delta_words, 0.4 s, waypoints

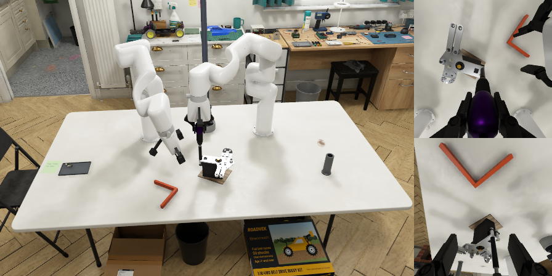R -147 983 1265, 27 96 12, -40 0 92, 80. L -49 890 1345, 0 100 -2, -100 -1 -6, 35. Camera 1938, -1 58 82, 100 2 0

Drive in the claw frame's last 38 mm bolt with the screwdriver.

R right 0 L right 2 down 4 away 1 tipleft 1 close 35
